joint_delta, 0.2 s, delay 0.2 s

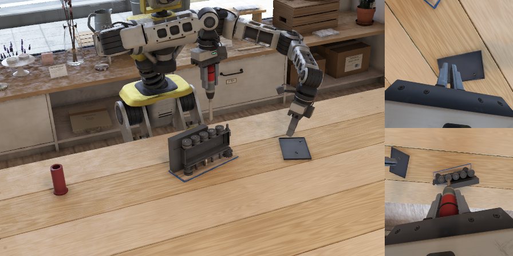R joints 109 15 -87 83 -72 99 58, 442 -19 1066, 0 1 -100, 20 -98 0, 31. L joints 72 45 -76 71 -85 85 -119, 516 252 845, -9 -29 -95, -60 78 -18, 8. Torso joints 370. Base. Camera 1830 -756 1752, -79 38 -47, 45 89 -4

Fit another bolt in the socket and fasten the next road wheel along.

R470560483553474477484490 L502435424449346455370501 B500500500
